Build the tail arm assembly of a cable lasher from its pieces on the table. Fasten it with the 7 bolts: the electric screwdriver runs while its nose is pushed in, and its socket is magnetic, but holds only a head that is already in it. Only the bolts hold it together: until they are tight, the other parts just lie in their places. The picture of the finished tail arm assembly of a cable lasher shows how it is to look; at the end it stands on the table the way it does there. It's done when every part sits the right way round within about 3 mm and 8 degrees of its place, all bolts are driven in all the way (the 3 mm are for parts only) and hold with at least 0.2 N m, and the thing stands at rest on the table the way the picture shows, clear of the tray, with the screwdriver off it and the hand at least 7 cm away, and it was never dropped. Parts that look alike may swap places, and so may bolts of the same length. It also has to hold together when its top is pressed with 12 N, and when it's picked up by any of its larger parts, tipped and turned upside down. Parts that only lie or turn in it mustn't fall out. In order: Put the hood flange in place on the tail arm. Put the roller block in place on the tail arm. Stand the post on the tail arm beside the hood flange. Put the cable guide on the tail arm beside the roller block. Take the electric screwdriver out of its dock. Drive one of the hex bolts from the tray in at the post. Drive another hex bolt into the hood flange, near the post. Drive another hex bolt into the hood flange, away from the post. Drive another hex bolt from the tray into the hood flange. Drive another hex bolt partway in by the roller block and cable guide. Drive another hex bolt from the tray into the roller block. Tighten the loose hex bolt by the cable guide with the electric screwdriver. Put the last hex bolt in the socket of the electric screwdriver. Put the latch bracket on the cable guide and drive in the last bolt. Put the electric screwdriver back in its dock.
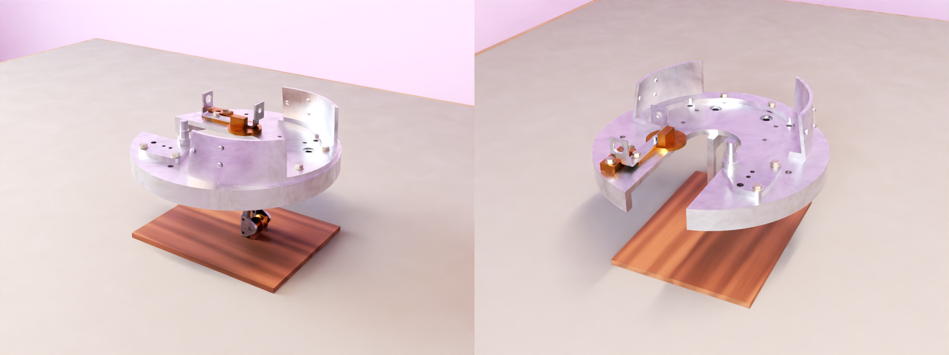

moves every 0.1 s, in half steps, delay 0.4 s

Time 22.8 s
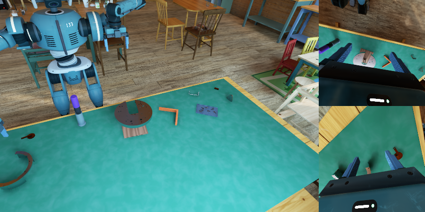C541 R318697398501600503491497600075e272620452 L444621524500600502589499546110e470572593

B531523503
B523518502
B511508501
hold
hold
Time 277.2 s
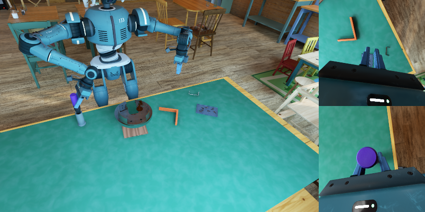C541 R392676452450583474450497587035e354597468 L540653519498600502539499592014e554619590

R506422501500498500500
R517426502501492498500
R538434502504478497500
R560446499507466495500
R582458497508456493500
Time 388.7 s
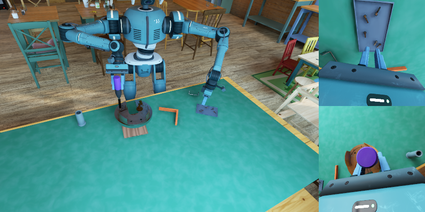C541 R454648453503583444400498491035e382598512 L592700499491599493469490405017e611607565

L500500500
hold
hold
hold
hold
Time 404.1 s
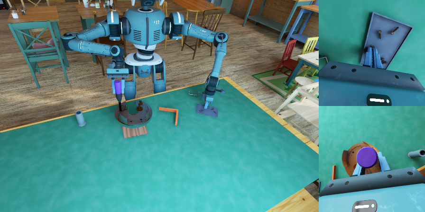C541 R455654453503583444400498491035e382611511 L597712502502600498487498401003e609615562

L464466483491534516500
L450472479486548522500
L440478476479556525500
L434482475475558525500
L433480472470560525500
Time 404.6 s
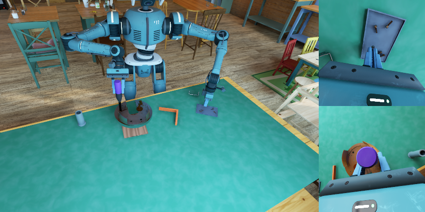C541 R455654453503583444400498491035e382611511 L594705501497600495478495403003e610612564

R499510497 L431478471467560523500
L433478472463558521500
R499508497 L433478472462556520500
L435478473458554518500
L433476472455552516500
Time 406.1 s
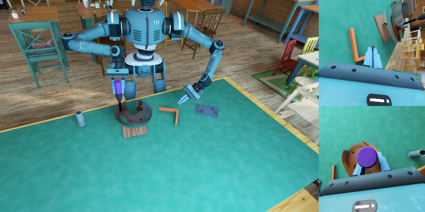C541 R455655453503583444400498491035e382611511 L542685480425554463434440546003e608630566

L440474476438518505500
L441478475448514503500
L444490474464508503500
L452500479478504502500
L467504484
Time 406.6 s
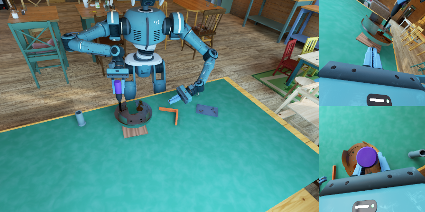C541 R455655453503583444400498491035e382611511 L527679474413526459453477585003e600645565

L481504489
hold
hold
hold
hold
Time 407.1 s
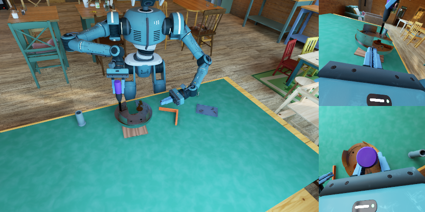C541 R455655453503583444400498491035e382611511 L515677470410515459458497591003e590655560

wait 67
R498506499
R498504499
R500496500
R501480498
R504460497
R504428497
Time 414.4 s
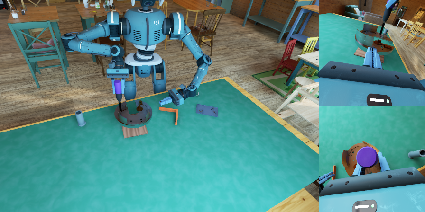C541 R455654453503583444400498491035e382611511 L514677469410515459458497591003e590655559

R511422504
R532430508
R560450515
R585470519
R602486522
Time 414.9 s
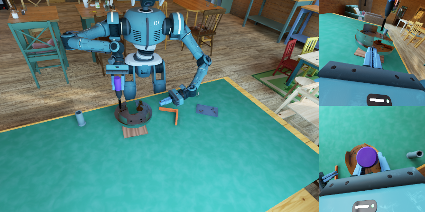C541 R455646452503583444400498492035e383608510 L514677469410515459458497591003e590655559

R608494520
R609498521
R609498526
R610498528
R607498525
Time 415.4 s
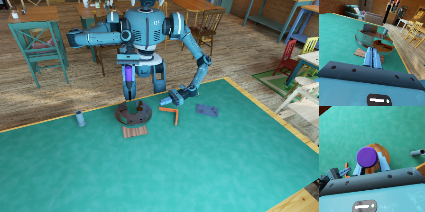C541 R472635456503583444400498492035e397602503 L514677469410515459458497591003e590655559

R597502519
R574508515
R547514510
R522514505
R506510501
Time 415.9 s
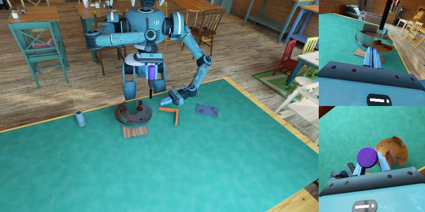C541 R501635462503583444400498492035e424600497 L514677469410515459458497591003e590655559

R500504500
hold
hold
hold
hold
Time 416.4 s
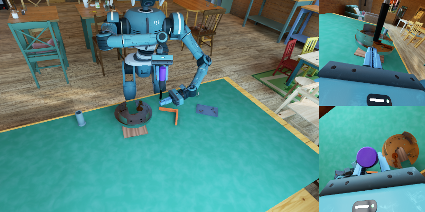C541 R512638465503583444400498492035e435600498 L514677469410515459458497591003e590655559

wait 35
R502502501
R502510501
R502514501
R502514501
R501508503
R499504502
hold
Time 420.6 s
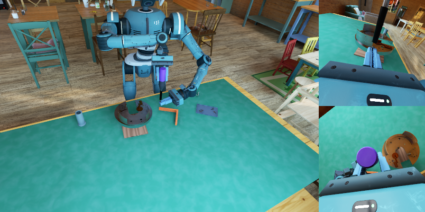C541 R512639465503583444400498492035e435601497 L514677469410515459458497591003e590655559

R500498500
hold
hold
hold
hold
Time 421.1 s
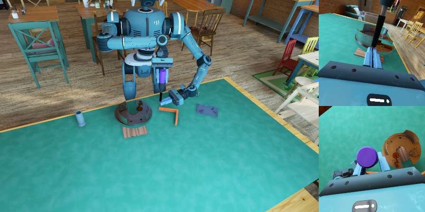C541 R512642465503583444400498492035e435602497 L514677469410515459458497591003e590655559

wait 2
R498502499
R496504498
R497506501
R499504502 L500498500
R503504504
R502502505
R500500504
R497500501
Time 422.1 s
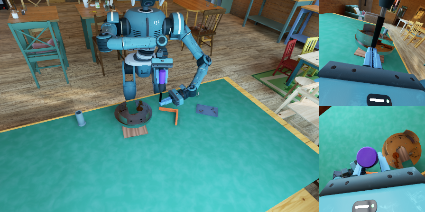C541 R512643464503583444400498492035e435603497 L514678469410515459458497591003e590655559

R495502497
R495502497
R498500499
R502500501
R505500503
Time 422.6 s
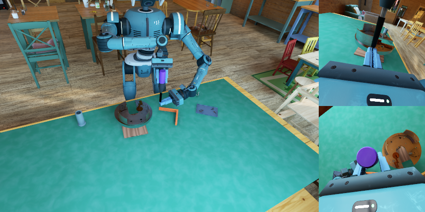C541 R512643465503582443400498492035e435603497 L514678469410515459458497591003e590655559

R505500503
R502500501
R496500498
R495500497
R495500497
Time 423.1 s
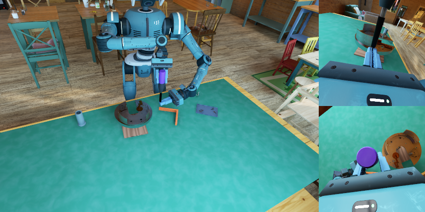C541 R512643465503582443400498492035e435603497 L514678469410515459458497591003e590655559

R499500497
R503500499
R506498501
R505498503
R502500501
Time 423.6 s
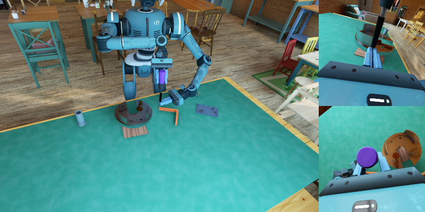C541 R512642464504583444400499491035e435603497 L514677469410515459458497591003e590655559

R498500499
R497500496
R499498497
hold
hold
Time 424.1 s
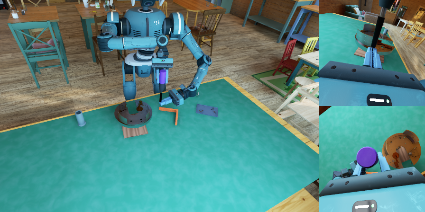C541 R513642464502583444400497492035e436602497 L514677469410515459458497591003e590655559

hold
hold
Re499444506
hold
hold
hold
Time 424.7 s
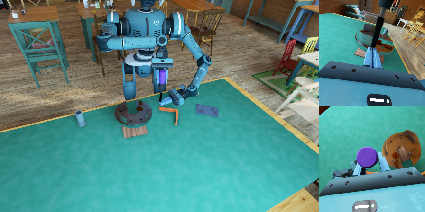C541 R512642464503583444400498491035e435602497 L514677469410515459458497591003e590655559

hold
hold
hold
hold
hold
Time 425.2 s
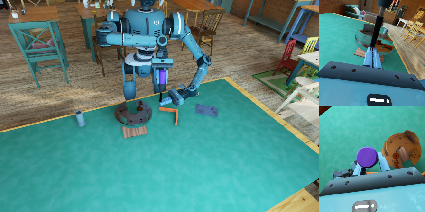C541 R512642464503583444400498492035e435595498 L514677469410515459458497591003e590655559

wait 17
R498500499
R496500500
R497500501
R503500504
R507500504
R507500504
R501500503
R496500500
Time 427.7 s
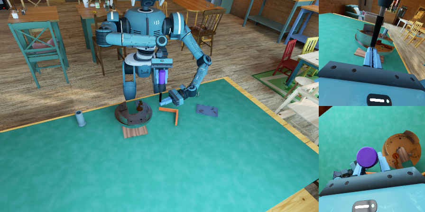C541 R512642464503583444400498492035e435595498 L514677469410515459458497591003e590655559

R494500499
R492500498
R497500501
R503500504
R506500506
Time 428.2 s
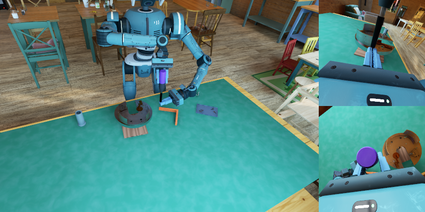C541 R512642464503583444400498491035e435595498 L514677469410515459458497591003e590655559

R507500504
R502500501
R497500501
R493498501
R494500499
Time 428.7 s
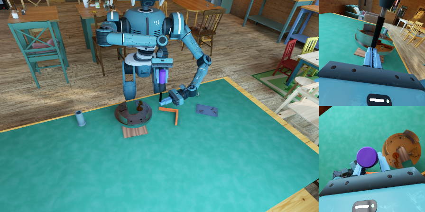C541 R512642465503582443400498492035e435595498 L514677469410515459458497591003e590655559

R497500501
R501500503
R503500504
hold
hold
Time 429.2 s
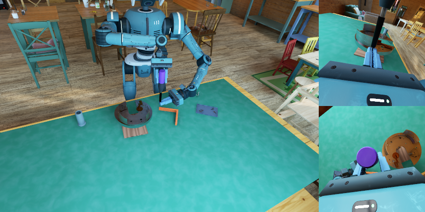C541 R512642465504583444400499491035e434595498 L514677469410515459458497591003e590655559

R499500502 L500498500
hold
hold
Re502476505
hold
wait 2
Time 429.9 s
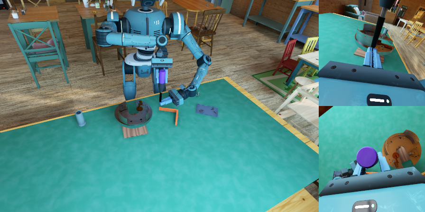C541 R512642465503582443400498492035e435595498 L514677469410515459458497591003e590655559

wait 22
R500500500
R501500498502498501500
R501500498502486501500
R501500498500472500500
R500500500500466500500
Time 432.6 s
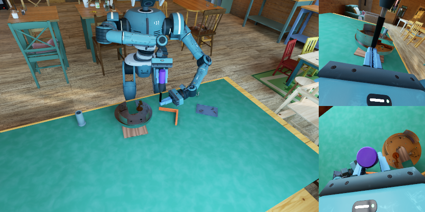C541 R512642465503582443400498492035e435592499 L514677469410515459458497591003e590655559

R502500501500464500500
R504500502499464502500
R504500502499464502500
R502500501500466500500
R500500500500468500500
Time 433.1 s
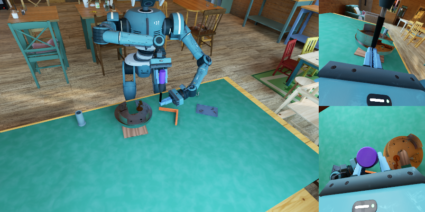C541 R513642464513583445403498475035e430593498 L514677469410515459458497591003e590655559

R500500500499480502500
R500498500499492502500
hold
hold
hold
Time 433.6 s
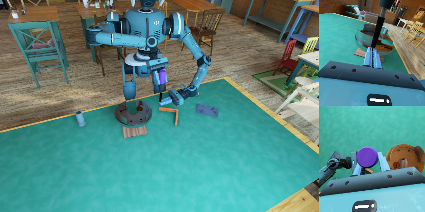C541 R514642464529582452416498446035e421595498 L514677469410515459458497591003e590655559

R500500500
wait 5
R500500500500504500500
R500500500500516500500
R498500499499528502500
R498500499499534502500
R496500498500536500500
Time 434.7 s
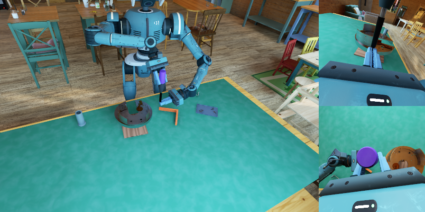C541 R514642464531583453418498443035e421595498 L514677469410515459458497591003e590655559

R496502500500536500500
R497500501500536500500
R497500501500536500500
R497500501500532500500
R498502499500520500500
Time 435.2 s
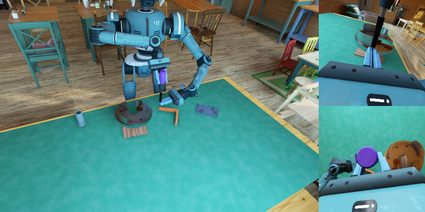C541 R513643464519583447407498464035e427594498 L514678469410515459458497591003e590655559

R500502500
hold
hold
hold
hold
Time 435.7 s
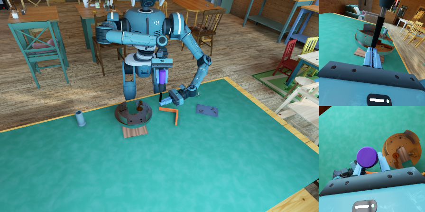C541 R512643464503583444400498491035e435592499 L514678469410515459458497591003e590655559

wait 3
R500500500
hold
R500500500500502500500
R498500499500516500500
R498500499500528500500
R497500501500534500500
R497500501500536500500
R497498501500536500500
R497500501500536500500
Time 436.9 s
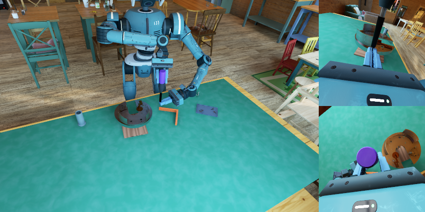C541 R512642464500583444400498496035e436592499 L514677469410515459458497591003e590655559

R497500501498536499500
R497500501498532499500
R499496502500518500500
hold
hold
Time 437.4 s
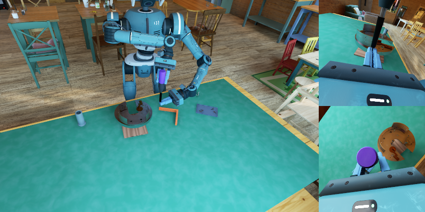C541 R511642465482583447404498528035e446592501 L514677469410515459458497591003e590655559

hold
Re502490501
hold
hold
hold
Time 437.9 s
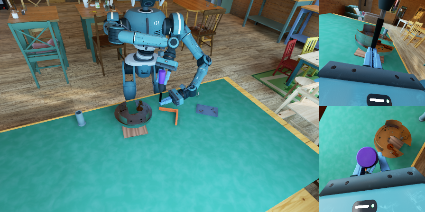C541 R510643465475583450409498542035e450593502 L514677469410515459458497591003e590655559

hold
hold
hold
hold
hold
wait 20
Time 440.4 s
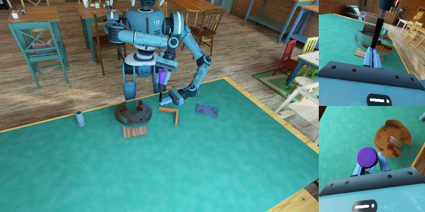C541 R511643465475583450409498542035e450592502 L514677469410515459458497591003e589655559

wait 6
L500502500500500500515
L500502500500500500506
hold
hold
hold
R500494500
R500486500
R492472493500498500500 L503498504
R481464485500494500500 L508498507
R462466465500486500500 L523496512503500499500
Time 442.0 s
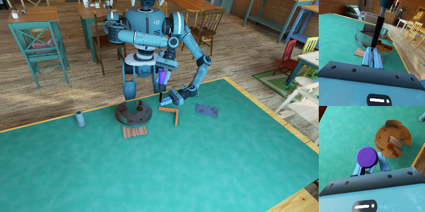C541 R511642465475583450409498542035e450592502 L514677469410515459458497591007e589655559

R444474449500478500500 L541492520505498498510
R431484439500474500500 L557496525517496498500
R429494438503472499500 L562504525532494499500
R428496436502472501500 L561512522547488501500
R429496434500470500500 L557518520560484499500
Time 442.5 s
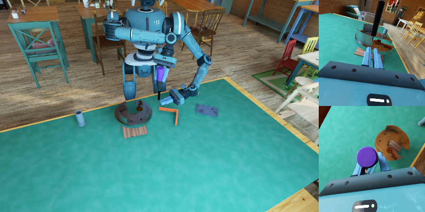C541 R507636461477583449407498537035e445588501 L516677471410515459458497591007e591654561

R427496433498470499500 L557520517564480499500
R426498435498472499500 L559522517564476499500
R438514443497476501500 L559524517564474499500
R452532455497480501500 L558522518564472496500
R471548473497488501500 L560522519562468495500
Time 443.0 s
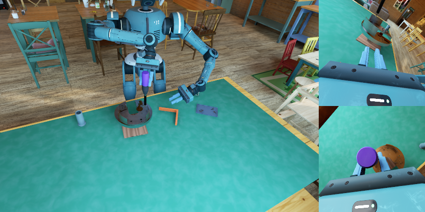C541 R488634444491584446401497512035e422589499 L531678476414529459450468581017e602644567

R485554485 L564520521560464494500
R497544496500498500500 L561520522557460495500e515452501
R500526500 L559520521556458494500
R502510501 L561520518554456493500
L562518516551454489500
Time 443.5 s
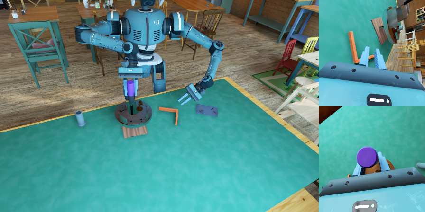C541 R474641430502583444400498493035e407595500 L547684480424554463435434536017e608631567

L564520517550452488500
L563520518547450489500
L562520520545448488500
L560516519542446486500
L560514519538444484500
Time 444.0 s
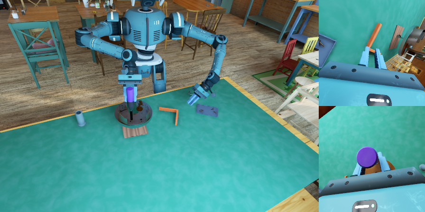C541 R474648429503583444400498492035e407598500 L563690484442575469429434475017e611620568

L562516520536442483500
L564518521532440483500
L564518521528440481500
L565516522527438480500
L565512519525438479500
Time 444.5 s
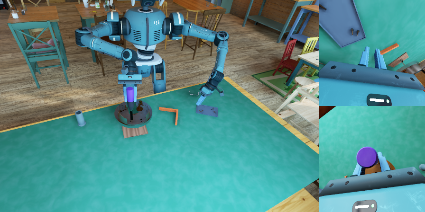C541 R474648429503583444400498492035e407598500 L580695489463591479449462423017e611614567

L560514519521442478500e495486488
L554514518517446477500
L541510516511458483500
L528506511506474489500
L516502504503488495500
